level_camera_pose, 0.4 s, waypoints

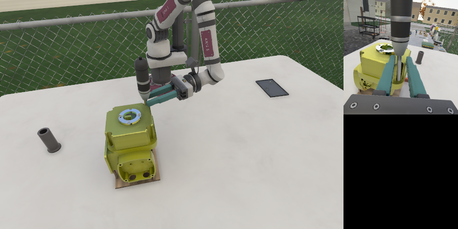R -85 353 481, -89 9 -44, -44 -4 90, 24. Camera 561, -2 65 76, 100 4 0
R479588370411509456456496590024

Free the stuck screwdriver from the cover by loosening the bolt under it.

R485587373410508456457503590064
